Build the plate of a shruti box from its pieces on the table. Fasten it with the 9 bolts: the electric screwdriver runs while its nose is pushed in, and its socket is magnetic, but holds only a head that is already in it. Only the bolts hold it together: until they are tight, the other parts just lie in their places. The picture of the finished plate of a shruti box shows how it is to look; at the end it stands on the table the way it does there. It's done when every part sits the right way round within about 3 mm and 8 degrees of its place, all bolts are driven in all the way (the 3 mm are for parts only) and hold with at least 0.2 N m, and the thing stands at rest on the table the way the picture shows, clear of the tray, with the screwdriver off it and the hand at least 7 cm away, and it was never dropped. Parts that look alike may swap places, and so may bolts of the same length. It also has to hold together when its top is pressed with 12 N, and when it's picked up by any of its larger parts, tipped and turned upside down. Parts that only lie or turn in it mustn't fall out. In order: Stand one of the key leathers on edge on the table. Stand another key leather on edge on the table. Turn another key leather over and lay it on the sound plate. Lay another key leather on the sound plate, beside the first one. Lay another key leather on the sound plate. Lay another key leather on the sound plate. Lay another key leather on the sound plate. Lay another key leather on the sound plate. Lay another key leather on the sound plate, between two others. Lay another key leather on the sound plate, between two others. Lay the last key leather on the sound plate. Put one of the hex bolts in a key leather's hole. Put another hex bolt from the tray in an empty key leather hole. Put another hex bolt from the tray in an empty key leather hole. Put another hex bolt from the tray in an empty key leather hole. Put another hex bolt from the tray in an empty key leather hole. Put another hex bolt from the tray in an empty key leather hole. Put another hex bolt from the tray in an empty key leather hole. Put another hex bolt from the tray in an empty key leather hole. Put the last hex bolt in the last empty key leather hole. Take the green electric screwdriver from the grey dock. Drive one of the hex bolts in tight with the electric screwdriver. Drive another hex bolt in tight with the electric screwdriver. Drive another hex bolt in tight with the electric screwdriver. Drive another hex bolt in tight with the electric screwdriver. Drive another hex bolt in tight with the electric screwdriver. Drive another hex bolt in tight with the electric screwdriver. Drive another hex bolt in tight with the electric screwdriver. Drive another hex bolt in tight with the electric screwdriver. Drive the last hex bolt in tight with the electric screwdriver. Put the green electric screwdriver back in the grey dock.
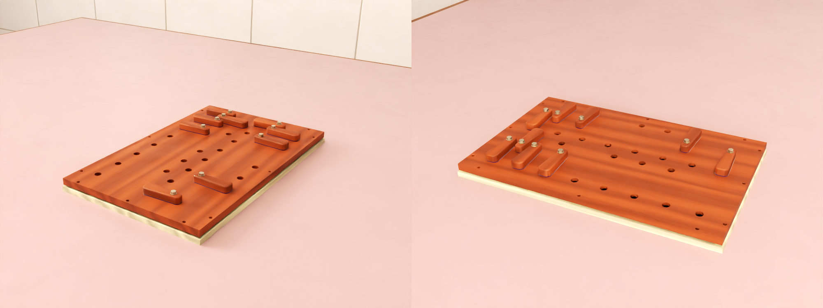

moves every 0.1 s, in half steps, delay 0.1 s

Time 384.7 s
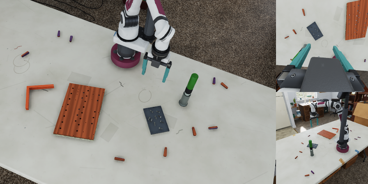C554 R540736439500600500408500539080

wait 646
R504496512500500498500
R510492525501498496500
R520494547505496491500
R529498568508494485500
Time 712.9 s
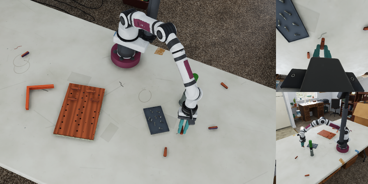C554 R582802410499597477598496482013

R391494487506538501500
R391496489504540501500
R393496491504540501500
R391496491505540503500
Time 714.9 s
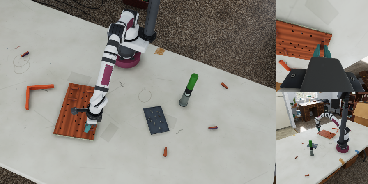C554 R469801408476597501498501400013

R452526506499516504500
R476520502499508504500
R492510499
hold
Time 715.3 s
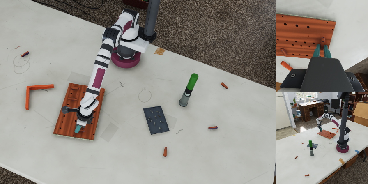C554 R460805409474596503488499401013

R500500500
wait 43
R504506499
R506510499
R504512499
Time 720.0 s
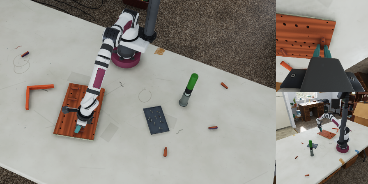C554 R460806409473596502488499401013

R500510500
R500506500
R500504500
hold
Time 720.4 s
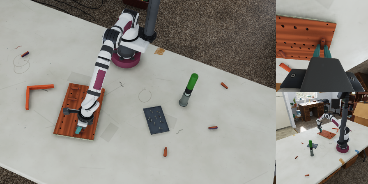C554 R461808409473596502488499401013

R500502500
R500502500
R500502500500500500514
R500502500500500500507
hold
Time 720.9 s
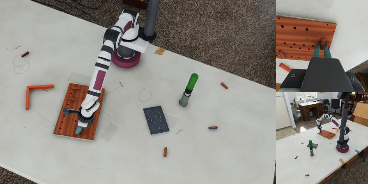C554 R461808409473596502488499401013

hold
hold
hold
hold
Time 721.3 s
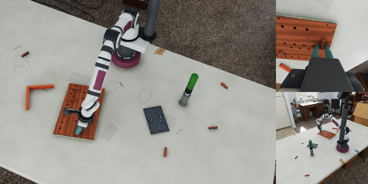C554 R461808409473596502488499401021

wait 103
R500492500
R500478500
R504456499
R514432502500504498500
R531420505499508496500
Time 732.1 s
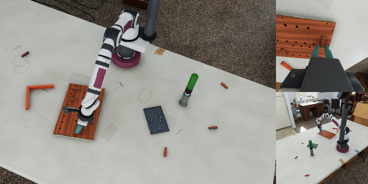C554 R461804409473596502488499401020

R550420508499514496500
R570426505499520496500
R585436502499524494500
R593446501499526492500
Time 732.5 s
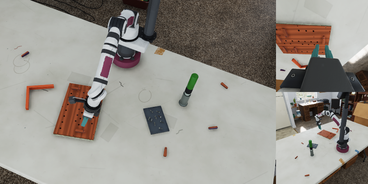C554 R471787410476597503479498402020

R600456502501530492500
R603464499501532492500
R605472497501534492500
R607480499501534492538
